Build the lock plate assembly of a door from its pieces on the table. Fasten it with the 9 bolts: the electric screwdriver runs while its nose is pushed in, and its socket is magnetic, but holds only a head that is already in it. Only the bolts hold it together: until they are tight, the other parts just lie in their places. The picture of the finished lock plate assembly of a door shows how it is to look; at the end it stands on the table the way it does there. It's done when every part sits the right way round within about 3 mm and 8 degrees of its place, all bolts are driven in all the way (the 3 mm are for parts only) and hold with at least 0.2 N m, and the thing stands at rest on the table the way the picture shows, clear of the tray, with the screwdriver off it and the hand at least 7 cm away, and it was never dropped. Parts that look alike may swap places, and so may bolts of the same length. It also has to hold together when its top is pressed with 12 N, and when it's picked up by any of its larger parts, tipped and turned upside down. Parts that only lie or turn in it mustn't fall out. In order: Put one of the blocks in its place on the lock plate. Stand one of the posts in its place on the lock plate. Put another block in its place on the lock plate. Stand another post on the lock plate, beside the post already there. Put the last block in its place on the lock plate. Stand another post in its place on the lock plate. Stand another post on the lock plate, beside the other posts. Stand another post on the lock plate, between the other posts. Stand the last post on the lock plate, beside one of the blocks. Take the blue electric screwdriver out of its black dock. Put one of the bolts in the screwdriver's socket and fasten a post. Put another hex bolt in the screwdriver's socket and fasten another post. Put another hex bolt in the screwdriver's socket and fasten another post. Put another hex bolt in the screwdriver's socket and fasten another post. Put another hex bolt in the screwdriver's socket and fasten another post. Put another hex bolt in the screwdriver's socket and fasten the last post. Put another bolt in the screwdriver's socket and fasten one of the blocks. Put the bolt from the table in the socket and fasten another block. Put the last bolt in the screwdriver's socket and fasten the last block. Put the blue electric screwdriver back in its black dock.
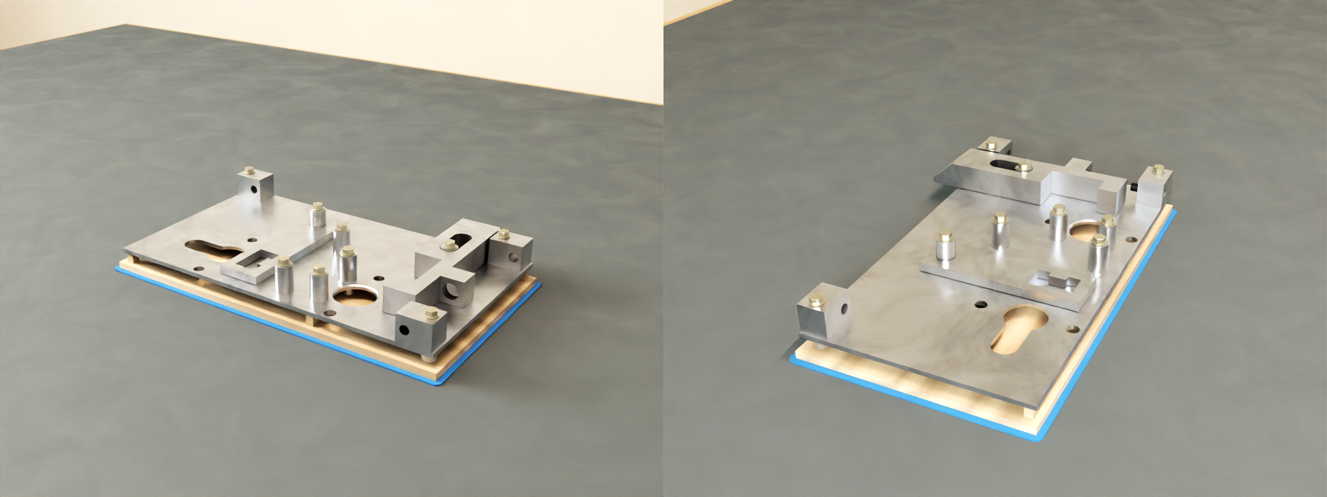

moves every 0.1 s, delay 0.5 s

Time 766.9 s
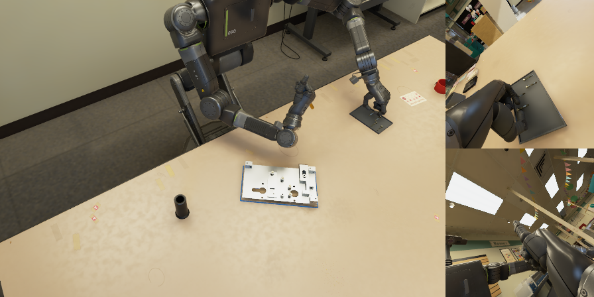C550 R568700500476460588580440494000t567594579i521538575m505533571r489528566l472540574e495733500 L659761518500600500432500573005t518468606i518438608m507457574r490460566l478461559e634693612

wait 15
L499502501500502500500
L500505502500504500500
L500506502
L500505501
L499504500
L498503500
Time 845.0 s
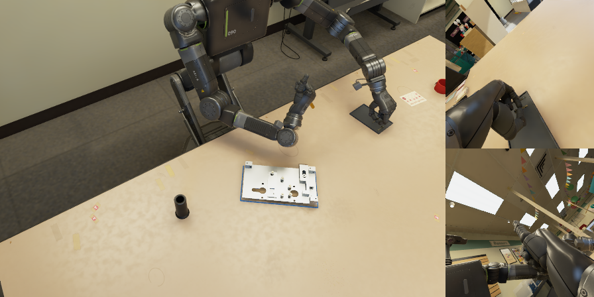C550 R568700500477460589580440494000t567594579i522536573m505531569r489527564l472539574e495733499 L658758502500600500444500583000t518462606i519448608m507457569r490459561l479460556e629709599

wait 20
L496497500500500501500
L490494500499501503500
L483491501498502505500
L475490503497503508500
L469488503496503511500t500499500
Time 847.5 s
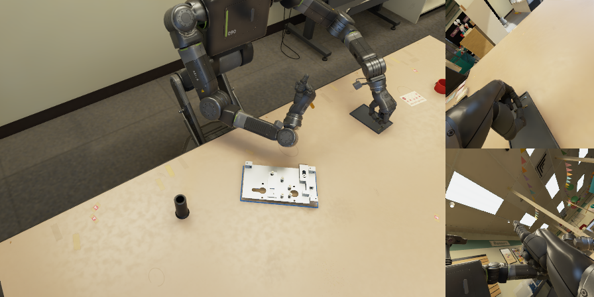C550 R568700500477460589580440494000t567594579i522536573m505531569r489527564l472539574e495733499 L658758502500600500444500583000t518462606i519448608m507457569r490459562l479460556e629709599

L463487503495503514500
L461487503495504516500
L460490503495505518500
L463492502495504519500
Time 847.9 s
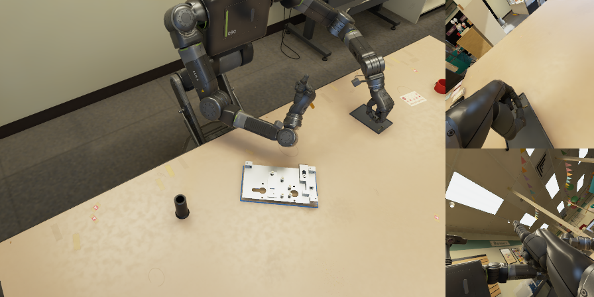C550 R568700500477460589580440494000t567594579i522536573m505531569r489527564l472539574e495733499 L653756502494600498446498584000t518462606i519448608m507457569r490459562l479460556e629709600

L467493502495504518500
L469494502495504518500
L471495502496503519500
L472497502497503519500
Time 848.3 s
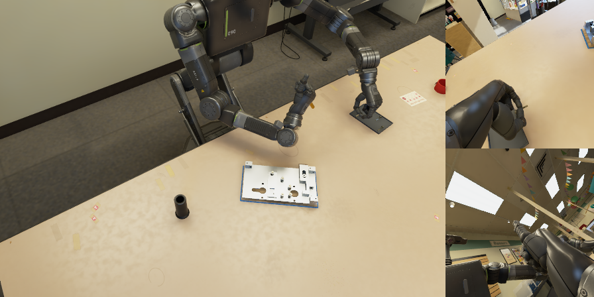C550 R568700500477460589580440494000t567594579i522536573m505531569r489527564l472539574e495733499 L635751503470595492452493587000t518462607i519448608m507457569r490459562l479460556e628708607

L474498502497503519500
L475498501497502519500
L476498501497502519500
L477498501497502519500
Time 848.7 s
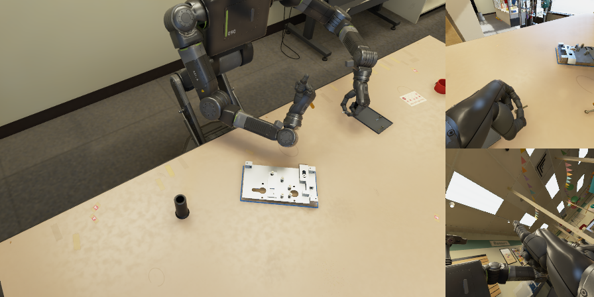C550 R568700500477460589580440494000t567594579i522536573m505531569r489527564l472539574e495733499 L621748504446583488459487590000t518462607i519448608m507457569r490459562l479460556e627710609

L478498501498502519500
L479499501499501519500
L480499500499501519500
L482499501500500519500
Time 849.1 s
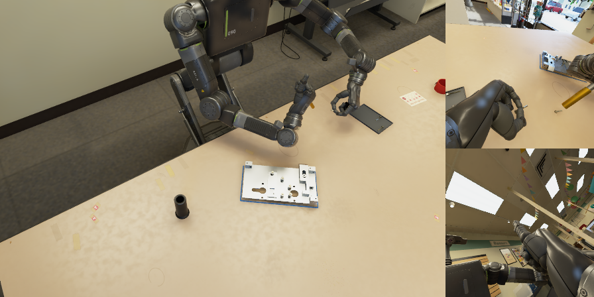C550 R568700500477460589580440494000t567594579i522536573m505531569r489527564l472539574e495733499 L610747504425565487467480592000t518462607i519448608m507457569r490459562l479460556e624715610

L483499501500500519500
L484499502500500518500
L487499501500500515500t500498499e492508498
L490497500501500511500
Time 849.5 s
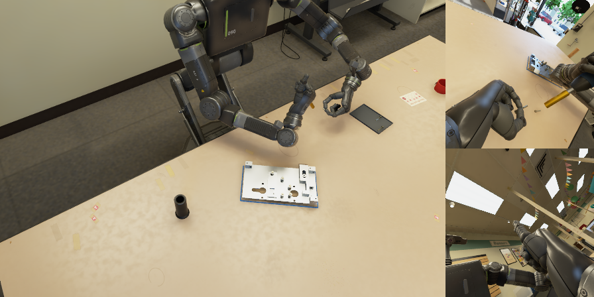C550 R568700500477460589580440494000t567594579i522536573m505531569r489527564l472539574e495733499 L601746504410541487475474593000t518462607i519448608m507457569r490459562l479460556e619721609

L491493497
L491492497
L493494498
hold
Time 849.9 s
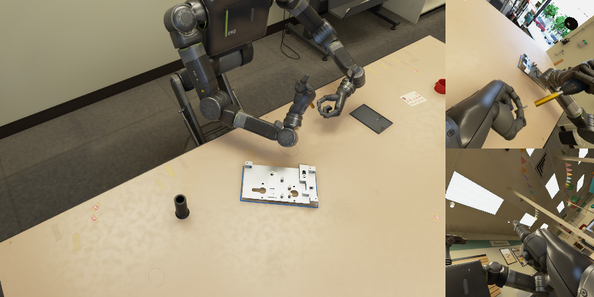C550 R568700500477460589580440494000t567594579i522536573m505531569r489527564l472539574e495733499 L595745505402517487483469593000t518462607i519448608m507457569r490459562l479460556e615725609

hold
hold
Lt501498499
hold
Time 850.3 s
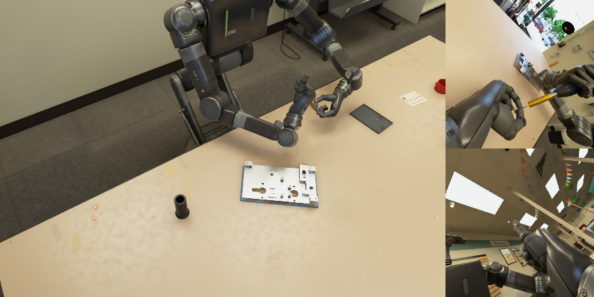C550 R568700500477460589580440494000t567594579i522536573m505531569r489527564l472539574e495733499 L592743504402512487484467593000t518462607i519448608m507457569r490459562l479460556e614726608

hold
Lt500498499
hold
hold
hold
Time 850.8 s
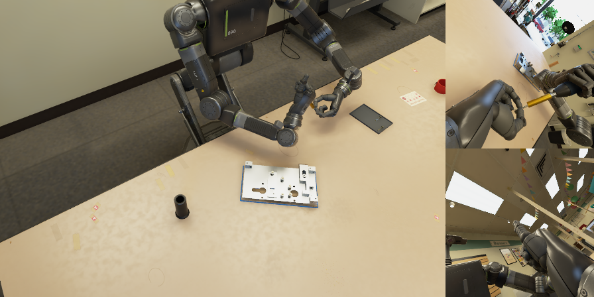C550 R568700500477460589580440494000t567594579i522536573m505531569r489527564l472539574e495733499 L592743504402512487484467593000t518462607i519448608m507457569r490459562l479460556e614726608

hold
hold
hold
hold
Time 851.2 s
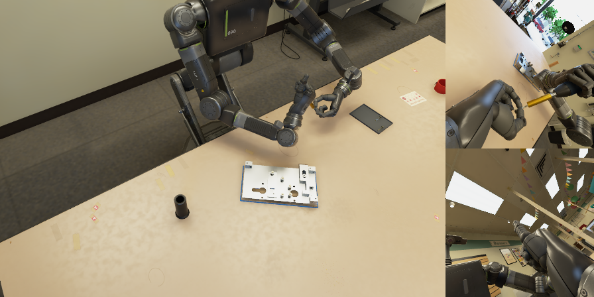C550 R568700500477460589580440494000t567594579i522536573m505531569r489527564l472539574e495733499 L592743504402512487484467593000t518462607i519448608m507457569r490459562l479460556e614726608

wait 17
L499499500
L499501500499500500500
L500503500498501500500
L501505500498501500500
L501505500498500500500
L500503500498500500500i500503498
hold
hold
hold
hold
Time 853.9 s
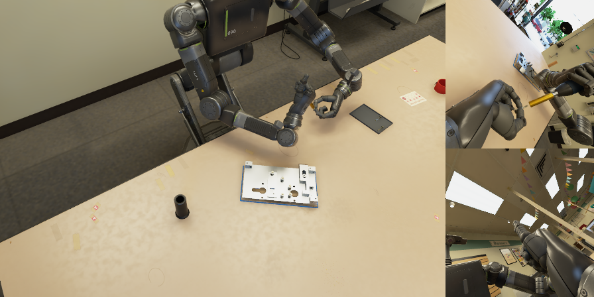C550 R568700500477460589580440494000t567594579i522536573m505531569r489527564l472539574e495733499 L592745504401512488485469594000t518462607i519448608m507457569r490459562l479460556e613727607

hold
hold
hold
hold
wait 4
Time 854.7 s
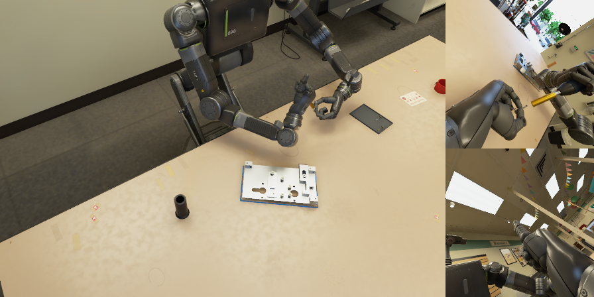C550 R568700500477460589580440494000t567594579i522536573m505531569r489527564l472539574e495733499 L593746504401511488485471594000t518462607i519448608m507457569r490459562l479460556e613727607

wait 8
L499498500
L499496500499501500500t499498499
L498496500
L498497499
L497497499t500498499
hold
L498498500
L498498500
L497497499
L496497499
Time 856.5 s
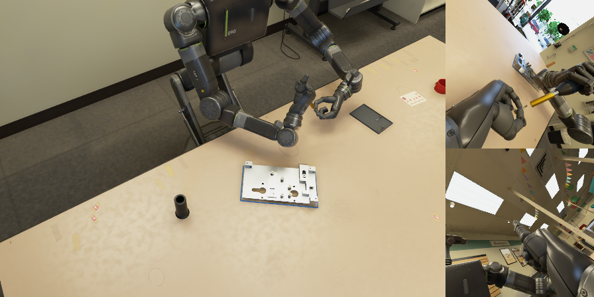C550 R568700500477460589580440494000t567594579i522536573m505531569r489527564l472539574e495733499 L592745503401511488486472595000t517462607i519448608m507457569r490459562l479460556e613727607

L496497499
L496497500
L496497500
L495498500
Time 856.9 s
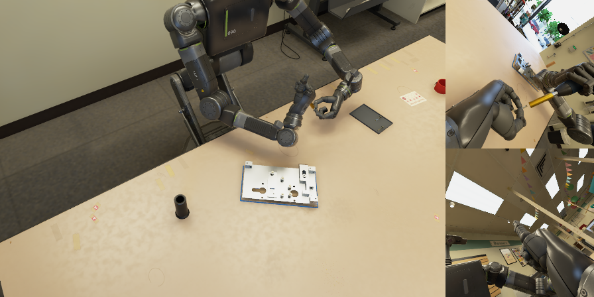C550 R568700500477460589580440494000t567594579i522536573m505531569r489527564l472539574e495733499 L592744503401511489486471595000t517462607i519448608m507457569r490459562l479460556e613727606

L496497499500500498500
L498496499500501495500
L500496499501503493500
L499495500501503492500
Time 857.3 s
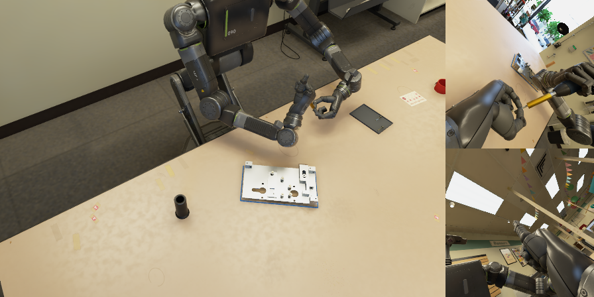C550 R568700500477460589580440494000t567594579i522536573m505531569r489527564l472539574e495733499 L591743503401511489486472595000t517462607i519448608m507457569r490459562l479460556e613727607

L500495500501503492500
L501495500501502493500
L500496500501502494500
L499496500501502496500
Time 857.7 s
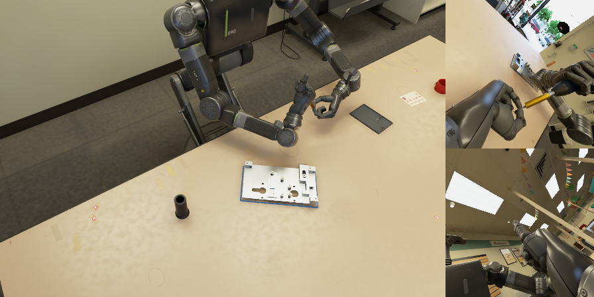C550 R568700500477460589580440494000t567594579i522536573m505531569r489527564l472539574e495733499 L590743502402516489485472595000t517462607i519448608m507457569r490459562l479460556e614726606

L499497499502504499500
L499498499504507502500
L499499499505510504500
L499499499506511504500
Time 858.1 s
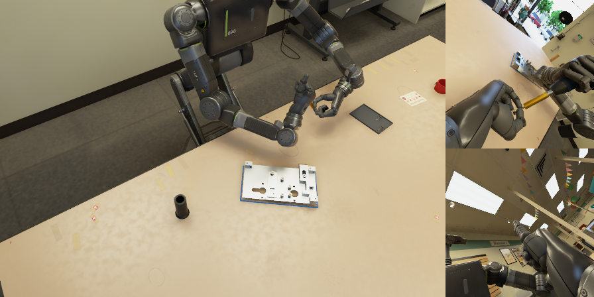C550 R568700500477460589580440494000t567594579i522536573m505531569r489527564l472539574e495733499 L591742502404526494486472595000t517462607i519448608m507457569r490459562l479460556e617723605

L499499499506511504500
L498499499506511504500
L498500499506511505500
L498500499506511505500
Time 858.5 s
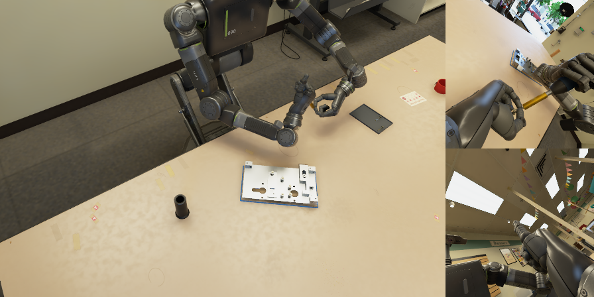C550 R568700500477460589580440494000t567594579i522536573m505531569r489527564l472539574e495733499 L591741502403526502493468594000t517462607i519448608m507457569r490459562l479460556e618723600

L499499499504508503500
hold
hold
hold
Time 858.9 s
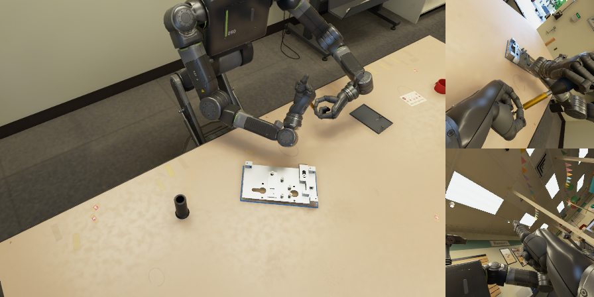C550 R568700500477460589580440494000t567594579i522536573m505531569r489527564l472539574e495733499 L591741502404519520511460591000t517462607i519448608m507457569r490459562l479460556e619721590

hold
hold
hold
hold
